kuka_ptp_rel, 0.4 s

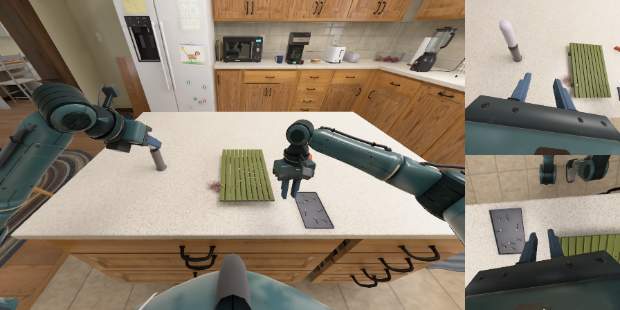R joints 71 40 -74 98 87 -104 47, 429 -184 104, -23 -1 -97, -16 99 2, 22. L joints 50 50 -26 125 55 -98 -144, 491 246 262, 64 -11 -76, -17 -98 0, 45. Torso joints 341. Base. Head 0 39. Camera 115 0 521, 78 0 -63, 0 -100 0

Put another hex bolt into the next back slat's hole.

R: PTP_REL {A1 5.94, A2 4.09, A3 -16.19, A4 -11.68, A5 12.29, A6 -1.94, A7 -11.16}
L: PTP_REL {A1 0.06, A2 -0.01, A3 0.02, A4 0.03, A5 0.03, A6 -0.07, A7 0.02}
